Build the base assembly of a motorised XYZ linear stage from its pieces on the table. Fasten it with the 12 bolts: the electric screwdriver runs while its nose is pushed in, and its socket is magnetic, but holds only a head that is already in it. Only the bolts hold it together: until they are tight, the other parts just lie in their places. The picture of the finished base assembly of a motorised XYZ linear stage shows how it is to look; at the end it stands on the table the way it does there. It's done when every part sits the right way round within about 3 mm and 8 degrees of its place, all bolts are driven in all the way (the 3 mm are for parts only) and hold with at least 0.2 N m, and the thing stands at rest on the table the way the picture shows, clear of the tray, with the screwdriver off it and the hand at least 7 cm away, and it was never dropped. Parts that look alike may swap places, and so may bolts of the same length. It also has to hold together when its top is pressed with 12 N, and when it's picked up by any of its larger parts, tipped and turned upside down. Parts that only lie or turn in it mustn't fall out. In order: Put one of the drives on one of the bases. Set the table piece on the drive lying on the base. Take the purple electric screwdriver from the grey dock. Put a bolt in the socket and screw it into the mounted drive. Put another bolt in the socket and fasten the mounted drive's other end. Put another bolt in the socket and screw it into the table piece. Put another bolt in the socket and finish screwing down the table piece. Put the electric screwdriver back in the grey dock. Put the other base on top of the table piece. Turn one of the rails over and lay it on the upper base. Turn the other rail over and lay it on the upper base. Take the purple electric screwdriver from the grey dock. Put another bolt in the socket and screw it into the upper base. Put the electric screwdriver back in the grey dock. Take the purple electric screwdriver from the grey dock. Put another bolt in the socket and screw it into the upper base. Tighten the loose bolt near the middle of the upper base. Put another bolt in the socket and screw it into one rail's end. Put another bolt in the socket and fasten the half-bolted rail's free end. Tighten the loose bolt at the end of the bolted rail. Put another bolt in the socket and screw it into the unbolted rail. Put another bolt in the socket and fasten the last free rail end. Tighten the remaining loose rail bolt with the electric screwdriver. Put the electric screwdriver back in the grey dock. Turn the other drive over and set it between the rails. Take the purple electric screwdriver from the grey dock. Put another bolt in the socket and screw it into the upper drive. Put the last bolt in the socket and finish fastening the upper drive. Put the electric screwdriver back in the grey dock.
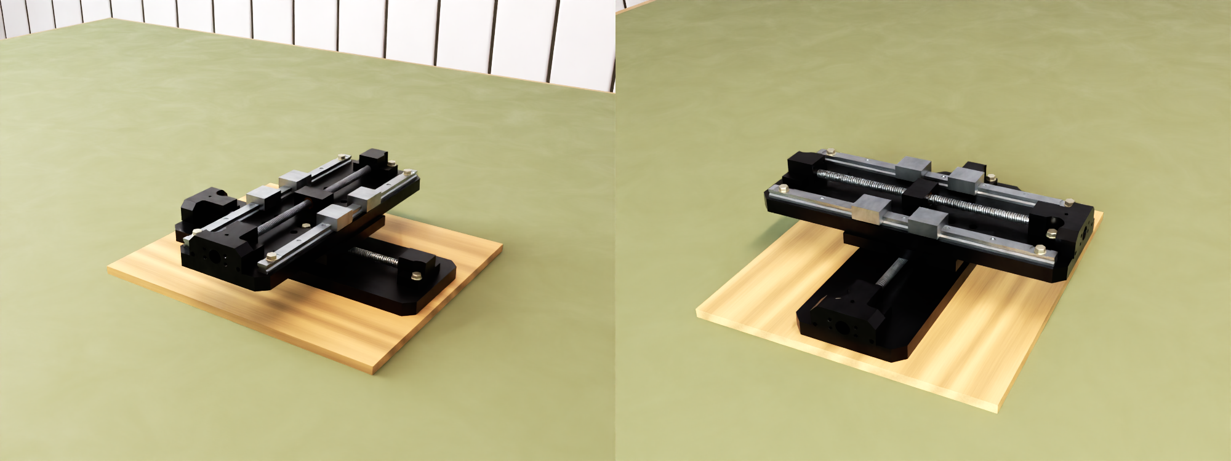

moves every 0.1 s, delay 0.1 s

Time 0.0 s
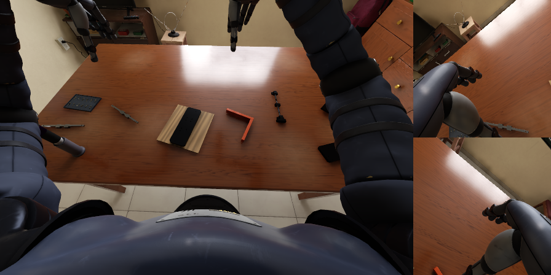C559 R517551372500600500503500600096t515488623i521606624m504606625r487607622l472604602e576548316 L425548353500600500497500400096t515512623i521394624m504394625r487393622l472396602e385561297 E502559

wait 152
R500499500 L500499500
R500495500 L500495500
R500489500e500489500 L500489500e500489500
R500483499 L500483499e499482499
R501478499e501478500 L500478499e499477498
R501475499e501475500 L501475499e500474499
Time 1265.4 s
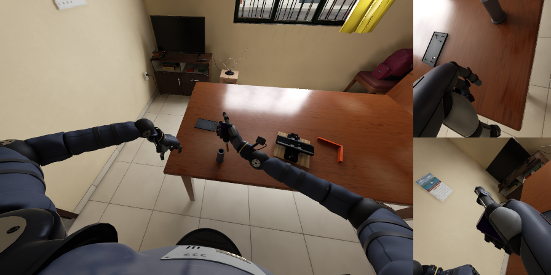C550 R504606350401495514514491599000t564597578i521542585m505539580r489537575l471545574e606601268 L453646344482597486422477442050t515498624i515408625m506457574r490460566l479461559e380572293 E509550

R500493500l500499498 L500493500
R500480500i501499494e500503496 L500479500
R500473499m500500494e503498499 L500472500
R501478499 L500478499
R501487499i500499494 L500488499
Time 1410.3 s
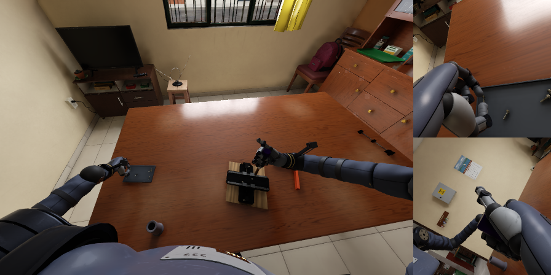C550 R544608312427475436435495576000t564598577i521533576m505530568r489528563l473536569e620570274 L397664331517598508542500409003t517466606i518440608m506457574r490459566l479461559e378599229 E509550

L510502488500478501500
L508502491500485501500
L505501494500491500500
L502501497499496500500
L501500499
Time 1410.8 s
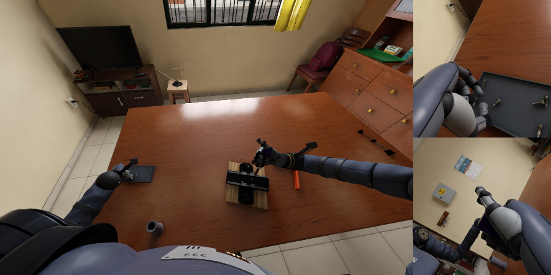C550 R543608312427475436435495576000t564598577i521533576m505530568r489528563l473536569e620570273 L401665325513598514572500430003t517466606i518440608m506457574r490459566l478461559e394613222 E509550

L501500500500500500500
hold
hold
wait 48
L501504501500499500500
L505511505500498500500
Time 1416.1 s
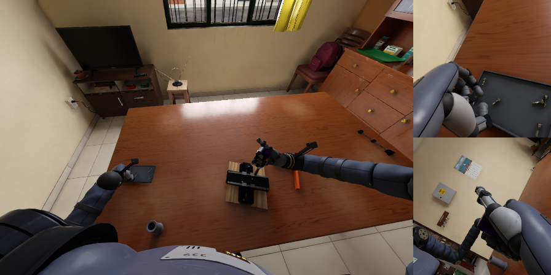C550 R543608312427475436435495576000t564598577i521533576m505530568r489528563l473536569e620570273 L402665325513598514572500431003t517466606i518440608m506457574r490459566l478461559e395614222 E509550

L507515507500498500500
L505514505500498500500
L503511502
L501509500
L500506499
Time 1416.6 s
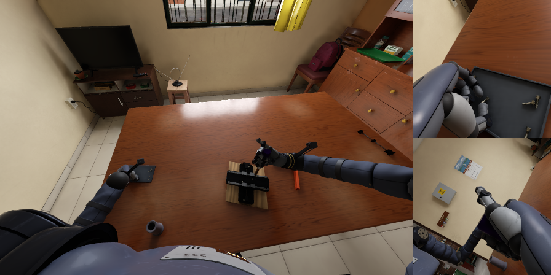C550 R543608312427475436435495576000t564598577i521533576m505530568r489528563l473536569e620570273 L404672327512598514575500433003t517466606i518440608m506457574r490459566l478461559e399618224 E509550

hold
L500501500
hold
hold
hold
Lt501500501
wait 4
Lt500501501
hold
hold
L499501500
Lt500502501
L499502500
Lt500501500
Lt500498499i500502499r500500499
Lt500495498i501505498m500500497r500500497l500500498
L499502500t500494497i501506497l501500497
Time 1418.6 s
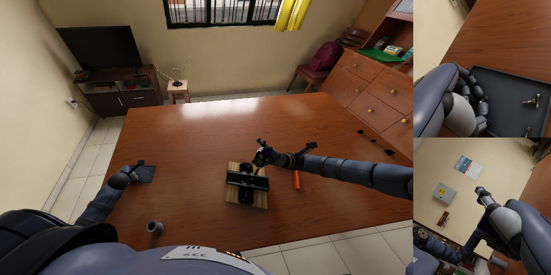C550 R543608312427475436435495576000t564598577i521533576m505530568r489528563l473536569e620570274 L404673327512598514575500433002t518466606i518440608m506457574r490459566l478461559e400618224 E509550

Lm500500497r500500497
L500501500t500497499m500500497r500500497l501499497
L500501500i500502500m500500497r500500497
L500501500t500500501i500500501m500500497r500500497l500500498
L500502500m500500497r500500497l500500498
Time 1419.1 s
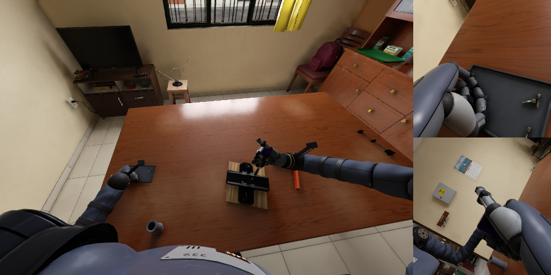C550 R543608312427475436435495576000t564598577i521533576m505530568r489528563l473536569e620570274 L404674327512598514575500433000t518460603i519446605m506457568r490459561l479460555e400618224 E509550

Lt500501501i500500501r500499498l500499498
Lt500501502i500499502m500499499l500499499
L500503500t500502502m500499501r500499501l500500501
Lt500501501i500500501m500499502r500500502l500500502
Lm500500502
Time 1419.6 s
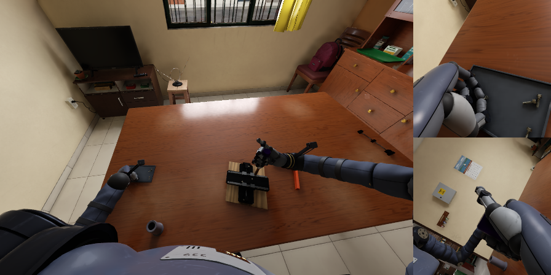C550 R543608312427475436435494576000t564598577i521533576m505530568r489528563l473536569e620570274 L403674328512598515575501433000t518460604i519446606m506456567r490459560l479460554e400618225 E509550

L500503499t500499500i500501500
L500502499t500497499i500503499m500500499r499499499l500500499
Lt500496499m500500497r499499498l500499498
Lr500499497
L500503499i501504499m500500497l500499498
Lm500499498r500499498
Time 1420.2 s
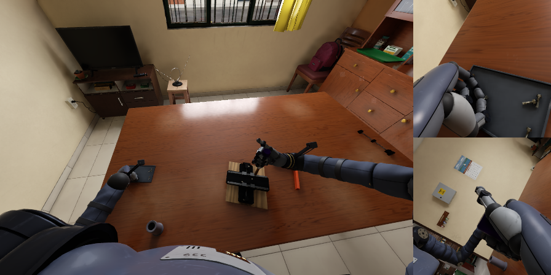C550 R543608312427475436435495576000t564598577i521533576m505530568r489528563l473536569e620570274 L403674328512598515575500433000t518460604i519446606m506456565r490458558l478459553e400618224 E509550

L500502499m500499498
Ll500500499
L500503500r500500499
Lt501496498
hold
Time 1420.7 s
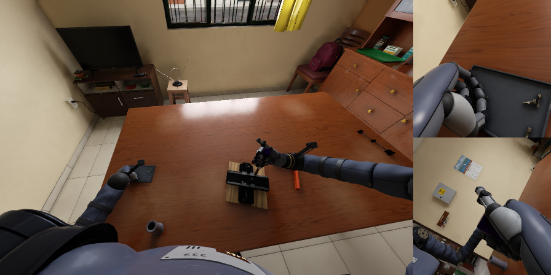C550 R543608312427475436435495576000t564598577i521533576m505530568r489528563l473536569e620570274 L403673328512598515575501433000t518460605i520446606m506455563r490457556l478458551e400618225 E509550

hold
hold
Le575535493
hold
L502502497
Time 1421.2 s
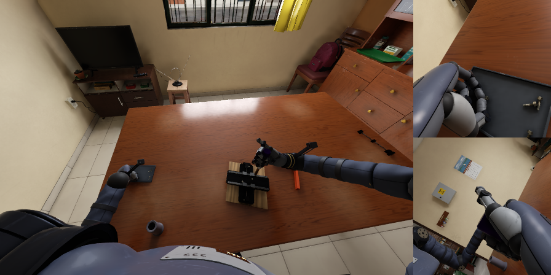C550 R544608312427475436435495576000t564598577i521533576m505530568r489528563l473536569e621570274 L404673328513598515575500434000t518460604i520447606m506455563r490457556l478458551e409623223 E509550

L501500498t500498499i500502499
L499496499m500500501r500500501l501500501
L498492499t500496499i500503499
L500489500i501504498
L501491500500500500500t501495498r500500499
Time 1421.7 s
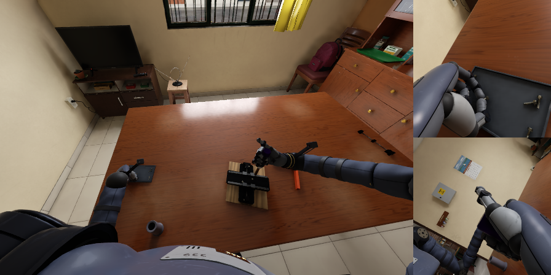C550 R544608312427475436435495576000t564598577i521533576m505530568r489528563l473536569e621570273 L404672327513598514575500433000t518460605i519446607m506455564r490457557l478458551e419627222 E509550

L500494500i501505497m500500499l500500499
L499497500
hold
hold
hold
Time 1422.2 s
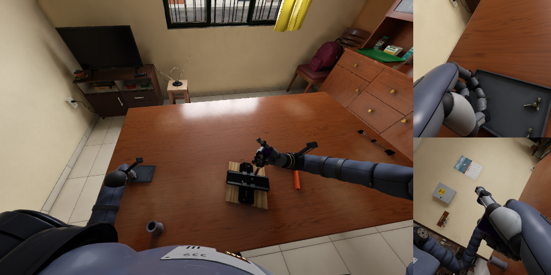C550 R544608312427475436435495576000t564598577i521533576m505530568r489528563l473536569e620570273 L404669327513598514575500433000t518459605i520446607m506455563r490458556l478458551e418627223 E509550

hold
hold
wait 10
L500499500
R498499499501500500500 L500496500
R495499497501499501500 L501493500500501499500
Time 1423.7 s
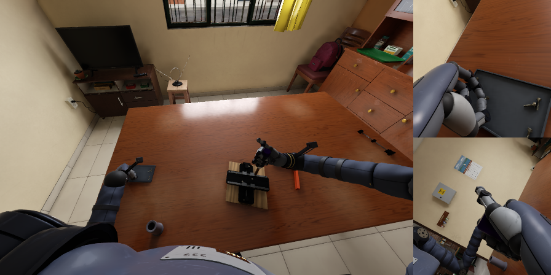C550 R543608312427475436435494576000t564598577i521533576m505530568r489528563l473536569e620570273 L404669327513598514575500433000t518459605i520446607m506455563r490458556l478458551e418627223 E509550

R490499495502499502500 L503491499501502498500
R486498494503499503500 L506491497502504498500
R483499493503499503500 L509491496503506497500
R482500492503499503500 L511491495503508496500
R481499492503499504500 L512489495504509495500
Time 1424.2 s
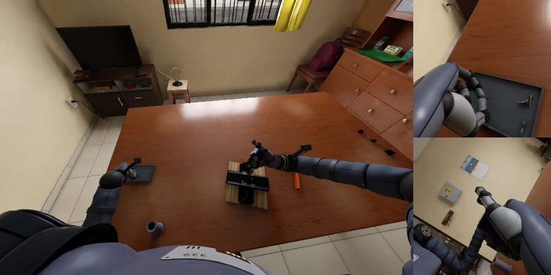C550 R537608309430474434434488574000t564598577i521533576m505530568r489528563l473536569e619572275 L407664326518597516570499428000t518459605i520446607m506455563r490458556l478458551e416625220 E509550

R481499493504498504500 L513488494504510494500
R481499492504498503500e491505508 L513488494504510494500
R482500492503499503500 L513489494504510495500
R482500492503499504500 L513490494503509494500
R482500492503499504500 L513492495503509494500
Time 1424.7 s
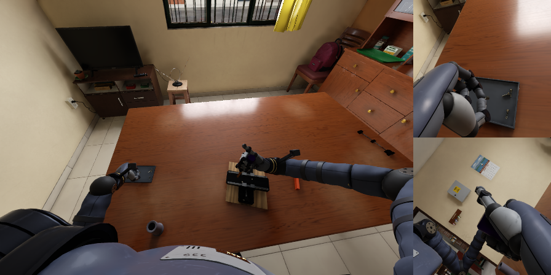C550 R527608305434473430433479572000t564598577i521533576m505530568r489528563l473536569e615576278 L415659323530594519555499417000t518459605i520446607m506455563r490458556l478458551e410620214 E509550

R482499492503499504500 L513493496503510494500
R481499491504499504500 L513495495503510494500
R480499491504498504500 L513497495503510494500
R481498491503498504500 L514498495502510493500
R481499491503499503500 L514498495502509493500
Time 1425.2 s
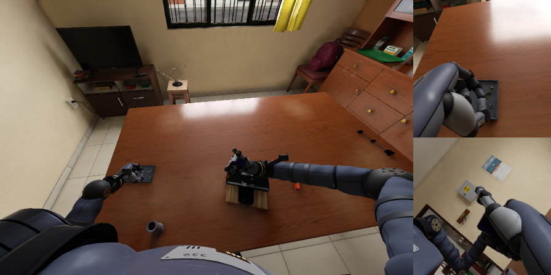C550 R517608300438472427433469568000t564598577i521533576m505530568r489528563l473536569e610582280 L422656321543589517540498408000t518459605i520446607m506455563r490458556l478458551e402614210 E509550

R481500491503499503500 L513497495502509493500
R481499492503499504500 L513498495502510494500
R481499492503499504500e486508509 L513498495501510494500
R481499492504498504500 L513499495501509493500
R481499492504498504500 L513499496501509493500
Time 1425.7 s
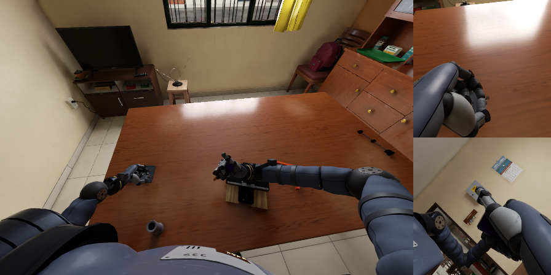C550 R507607295442471424434461565000t564598577i521533576m505530568r489528563l473536569e604586283 L430654318556582510522497403000t518459605i520446607m506455563r490458556l478458551e393607211 E509550

R482499493503499504500 L514500496501510493500
R482499493503499504500 L514500495501510493500
R481499492503499504500 L513500496500510493500
R480499492503499504500 L513501496500510494500
R481499492503499504500 L514501496500509494500
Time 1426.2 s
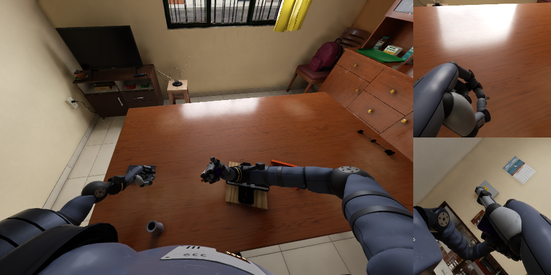C550 R498607292446471421436453561000t564598577i521533576m505530568r489528563l473536569e596591286 L437654316566575501506497400000t518459605i520446607m506455563r490458556l478458551e384601216 E509550

R481498492503498504500 L514501496500509493500
R481498492503498504500 L514500496500510493500t501495498
R481499493503499504500 L514501497499510493500
R481500492503499504500 L514501497499510494500
R482500492503499504500 L514501496498510494500
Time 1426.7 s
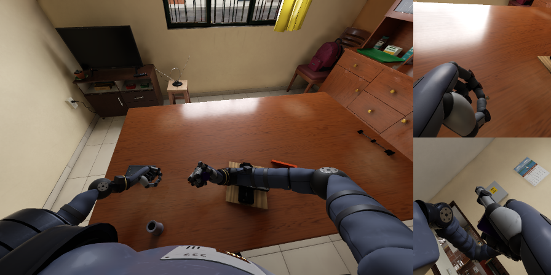C550 R487606287451470418439445557000t564598577i521533576m505530568r489528563l473536569e587596288 L446654313574566487486497401000t518459605i520446607m506455563r490458556l478458551e382601222 E509550

R483501492503499504500 L514500496498509494500i500506497
R486502494503499503500 L514500496498509493500
R491505496502499502500 L515500496498510493500
R496507498 L515501496498510494500
R499507500 L514501496498509495500
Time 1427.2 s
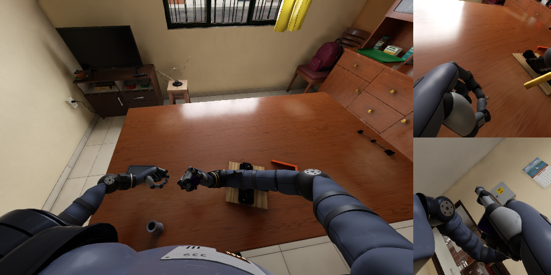C550 R480608284455470416441439553000t564598577i521533576m505530568r489528563l473536569e578600289 L454654311578556471468496405000t518459606i519447608m506455563r490458556l478458551e385607228 E509550

R501506500 L514501496497509494500
R501506500 L514501496497510494500
R500505500 L514500496497510495500
R499503500 L513500497497509495500
R500501499 L512500497497508495500
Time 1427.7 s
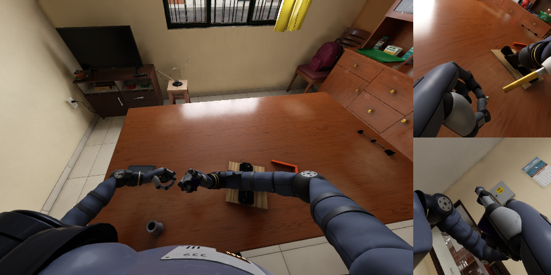C550 R480612284455470416441439553000t564598577i521533576m505530568r489528563l473536569e576602288 L461654308576546455451496413000t518459606i519447608m506455563r490458556l478458551e388611235 E509550

R500500499 L510499498498506496500
L507498498499504497500
L505499498499503498500
L503500499
L501500500500501500500
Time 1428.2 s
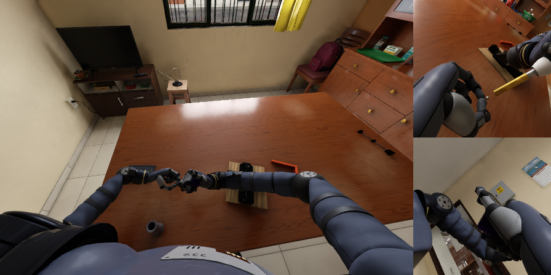C550 R480612284455470416441439553000t564598577i521533576m505530568r489528563l473536569e576602288 L465653307575540447444496417000t518459606i519447608m506455563r490458556l478458551e391614240 E509550

hold
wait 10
Li501505496
hold
hold
hold
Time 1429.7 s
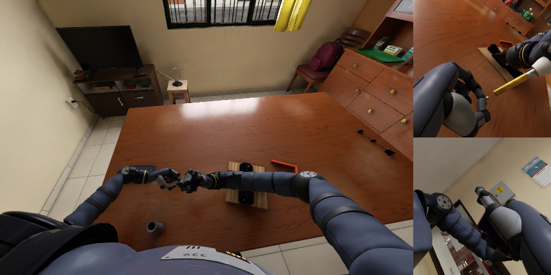C550 R480612284455470416441439553000t564598577i521533576m505530568r489528563l473536569e576602288 L465654307574540447443496418000t518459606i519447607m506455563r490458556l478458551e391615241 E509550

Lt501496498
hold
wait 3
L501499499501498499500
L501499499502496499500
R500500499501500501500 L500500499503494498500
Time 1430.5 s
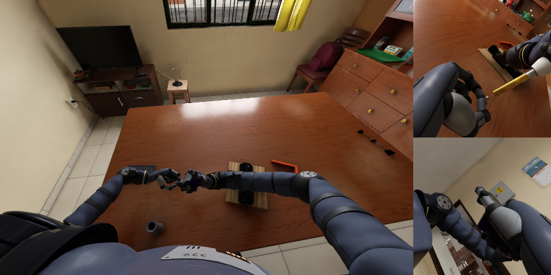C550 R480612284455470416441439553000t564598577i521533576m505530568r489528563l473536569e576602288 L465653306576540448444498417000t518459605i519447607m506455563r490458556l478458551e391615240 E509550

L499500499504493498500
R500499500 L499500499505492497500
L500499499506491497500
L500500499507490496500
L500500499507489496500
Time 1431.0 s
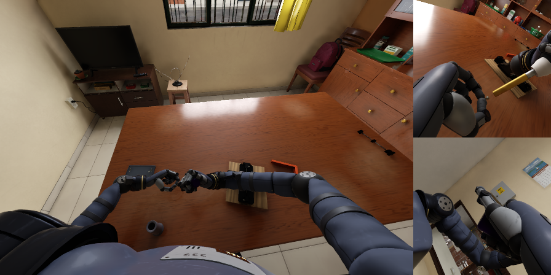C550 R480612284455470416441439553000t564598577i521533576m505530568r489528563l473536569e576603288 L465653307584541464457508410000t518459605i519447607m506455563r490458556l478458551e394616231 E509550

L500500498506489496500
L500500498506489497500
L500500499506489497500e516504479
L500500499507490496500t500496498
L500500499507490496500
